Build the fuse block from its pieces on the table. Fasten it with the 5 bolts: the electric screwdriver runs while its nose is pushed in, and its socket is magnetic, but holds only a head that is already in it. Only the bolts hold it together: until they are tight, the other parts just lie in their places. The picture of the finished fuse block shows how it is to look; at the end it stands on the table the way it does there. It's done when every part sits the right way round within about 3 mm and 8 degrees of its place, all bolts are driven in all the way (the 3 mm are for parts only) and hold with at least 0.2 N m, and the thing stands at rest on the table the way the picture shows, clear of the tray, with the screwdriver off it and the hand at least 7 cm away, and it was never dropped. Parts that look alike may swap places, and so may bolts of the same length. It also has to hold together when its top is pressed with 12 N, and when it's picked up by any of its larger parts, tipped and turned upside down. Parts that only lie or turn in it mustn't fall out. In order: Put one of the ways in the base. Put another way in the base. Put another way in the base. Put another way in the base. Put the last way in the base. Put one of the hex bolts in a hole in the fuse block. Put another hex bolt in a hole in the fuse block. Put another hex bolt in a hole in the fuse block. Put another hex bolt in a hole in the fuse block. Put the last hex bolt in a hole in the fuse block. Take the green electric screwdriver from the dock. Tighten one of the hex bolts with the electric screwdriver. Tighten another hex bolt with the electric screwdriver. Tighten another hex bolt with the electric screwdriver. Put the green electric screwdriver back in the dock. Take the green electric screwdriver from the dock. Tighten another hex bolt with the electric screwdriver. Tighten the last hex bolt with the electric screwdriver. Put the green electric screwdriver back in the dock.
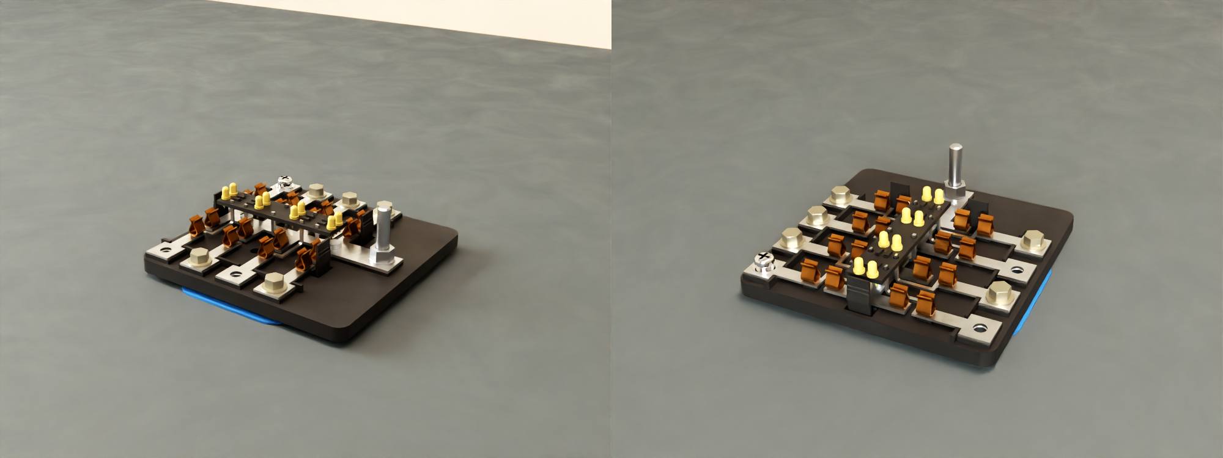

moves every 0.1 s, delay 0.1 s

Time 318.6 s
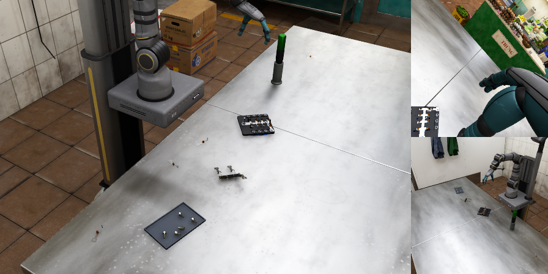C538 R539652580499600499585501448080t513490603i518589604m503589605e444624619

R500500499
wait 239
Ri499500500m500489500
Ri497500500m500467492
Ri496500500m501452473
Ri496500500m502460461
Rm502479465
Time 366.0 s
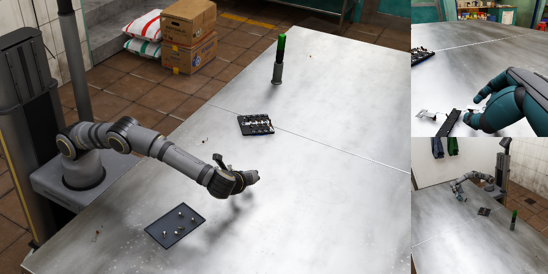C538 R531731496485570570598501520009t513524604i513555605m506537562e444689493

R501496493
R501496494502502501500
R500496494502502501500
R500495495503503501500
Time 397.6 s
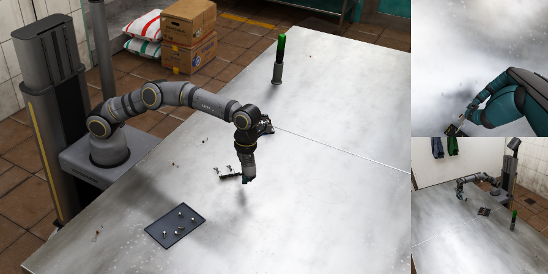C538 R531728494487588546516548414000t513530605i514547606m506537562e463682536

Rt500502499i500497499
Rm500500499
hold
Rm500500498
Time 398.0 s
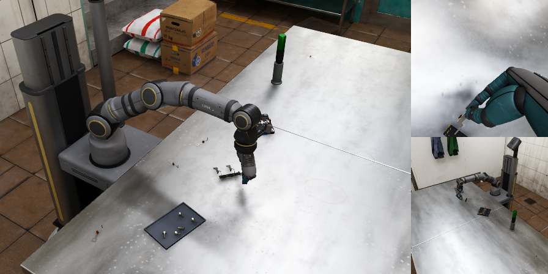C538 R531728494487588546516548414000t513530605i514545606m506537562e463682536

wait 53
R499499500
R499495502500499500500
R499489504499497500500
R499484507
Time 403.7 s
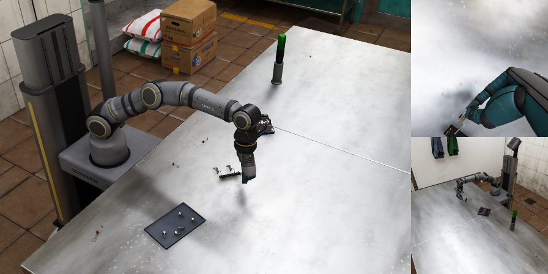C538 R531728494487588546516548414000t513530604i514545606m506537560e463681536

R498482509
R497481511
R496482512499500500500
R496482513499500499500
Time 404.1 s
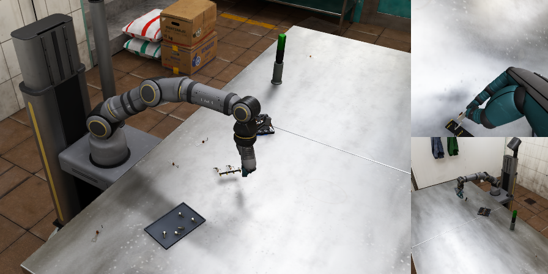C538 R530722498486588545518547414000t513531604i514544605m506537560e461679538

R496483514497500499500
R495482517495499498500
R495482520492499498500
R494483522488499497500
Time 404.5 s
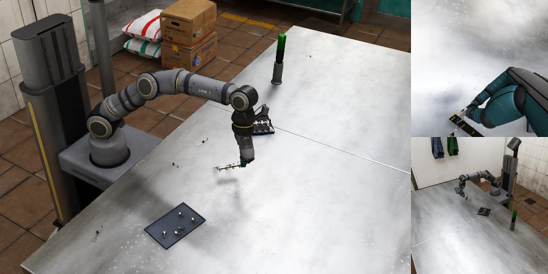C538 R529716502487590542519543412000t513532604i514544605m506537560e457673544

R493485523484498496500
R493488523481498495500
R493490523480497494500
R493493522480497494500
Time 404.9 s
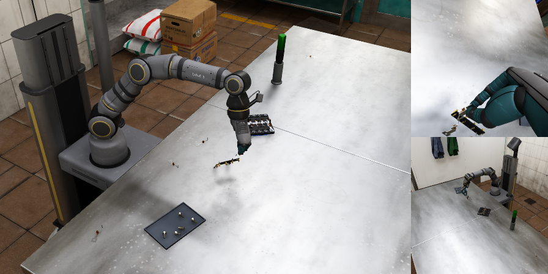C538 R527712508490596528522529407000t513532604i514544605m506537560e451666551

R493494522481497494500
R493496521481497494500
R493497521481497493500
R493499521481497493500
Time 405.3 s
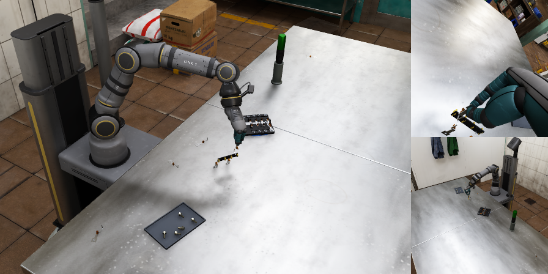C538 R525710516498600503527503404000t513532604i514544605m506537560e438659559

R493500521481497493500
R492501521481497493500
R492502520480498493500
R491504520480498493500
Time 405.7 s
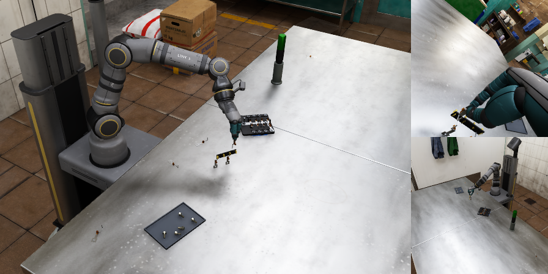C538 R523710522506598482529481406000t513532604i514544605m506537560e430657560

R492505520480498493500
R492507520481498492500
R492508520481498492500
R491510519482498492500
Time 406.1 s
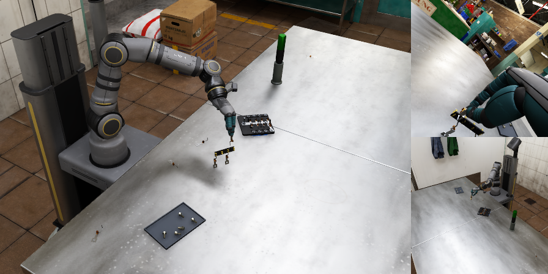C538 R520711528515591461529458414000t513532604i514544605m506537560e428656561

R492511518482499493500
R492512517484499494500
R493512516487500495500e508505518
R494511513490500496500
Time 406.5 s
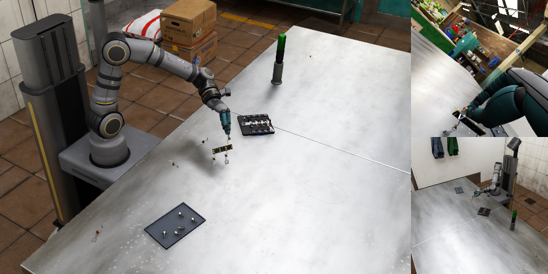C538 R518715534523580444526440424000t513532604i514544605m506537560e429657565

R495509510493500497500
R497506506
R498503502
hold
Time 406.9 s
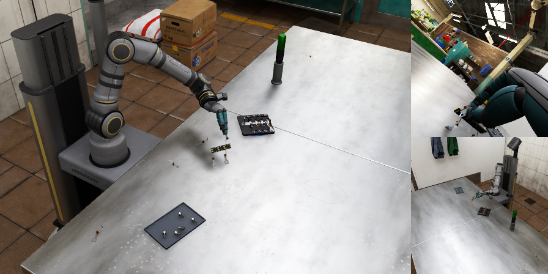C538 R516717537526574438524433430000t513532604i514544605m506537560e431658569

hold
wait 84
R499502501
R498505504499500499500
R497509507
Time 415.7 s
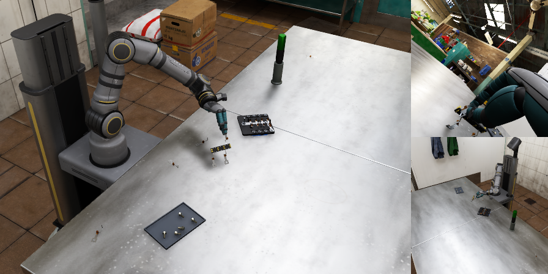C538 R516718537526574438524433429000t513532604i514544605m506537560e431658569

R496511509498500499500
R496512509
R496513508498500499500
R496513507t500499500i500501500
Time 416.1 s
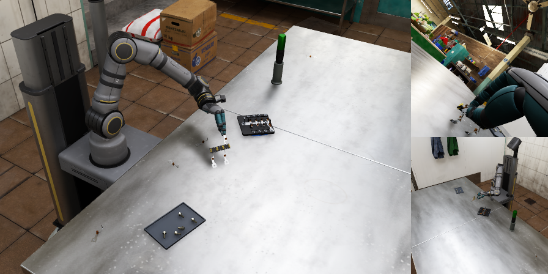C538 R515720540527573437523432431000t513532604i514544605m506537560e432659571

R496513506t500498500i500502500
R497514505499500500500
R497514505
R498515504
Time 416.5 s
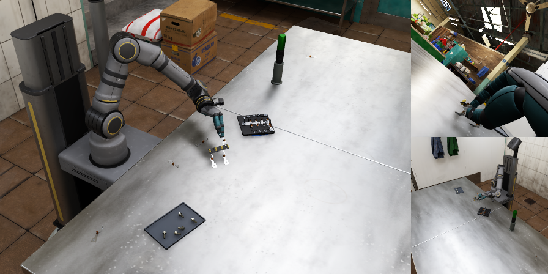C538 R514725542527572436522430432000t513530604i514545605m506537560e434661575

R498515504
R499514503
R499512502
R500509500
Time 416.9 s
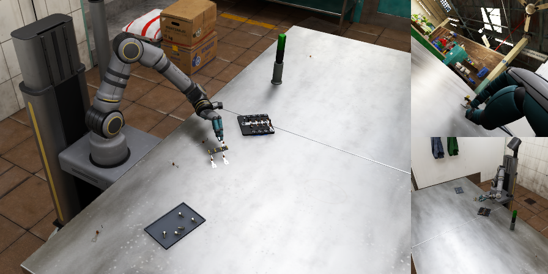C538 R513730544527571435522430432000t513530604i514546605m506537560e436662577

hold
R500502499
hold
Rt500501500
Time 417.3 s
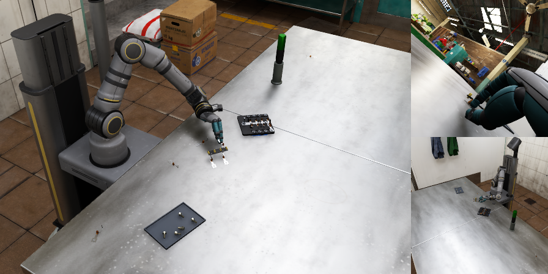C538 R513732544527571435522430432000t513530604i514546605m506537560e437663578

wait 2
R500500499
R500501499
R500502499i499499500
R500503499
R500503499
R500503499
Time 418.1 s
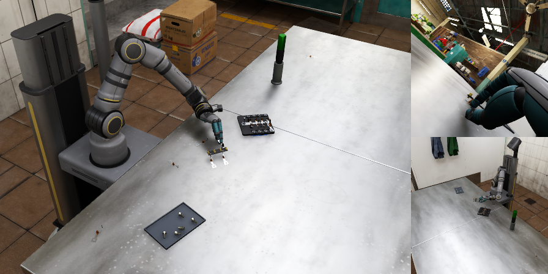C538 R513733544527571435522430432000t513530604i514546606m506537560e437664578

Ri500499499
R500499499
R500499499i500498499
hold
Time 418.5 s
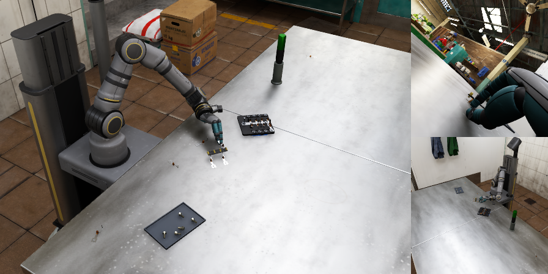C538 R513733544527571435522430432000t513530604i514546605m506537560e437664578

Rt501501499
hold
hold
hold
hold
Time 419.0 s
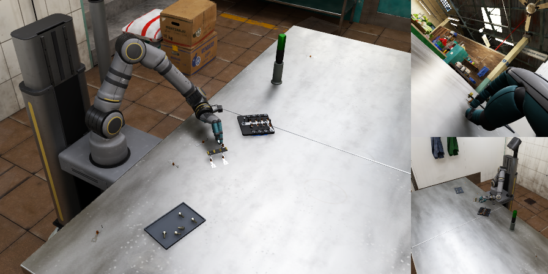C538 R513733544527571435522430432000t514530603i514545605m506537560e437664578

hold
hold
Rt500502500
hold
hold
hold
hold
Rt499502500
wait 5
Ri500498500
hold
Rt501501499
hold
Ri500498499
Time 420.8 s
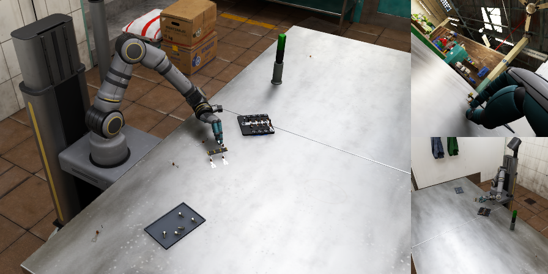C538 R513733544527571435522430432000t513530604i514545606m506537560e437664578

hold
hold
hold
Rt500502499
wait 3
Rt500502500i500499499
hold
hold
Rt500503500i500499500
hold
hold
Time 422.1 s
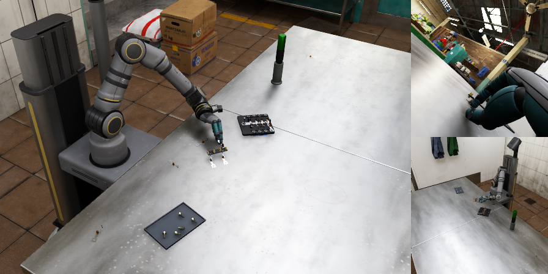C538 R513733544527571435522430432000t513530604i514546605m506537560e437664578

R500499499503500501500t500500499i500500499
R500498499508500503500
R500497499513500505500t499497499i499502499
R500497500515499506500i499503500
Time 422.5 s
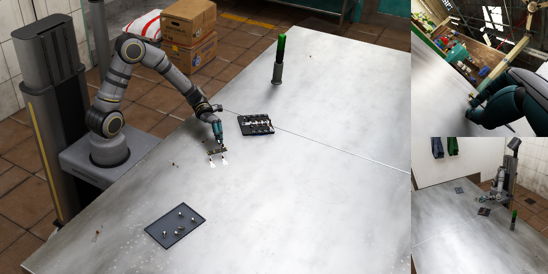C538 R513733544526574438524433429000t513530603i514546605m506537560e436662576

R500497500516500506500t499494500i498507500m500500501
R500497500515500505500t500495501i499507501
R500498500514500505500t500494501i499506501m500500502
R499498500513500505500
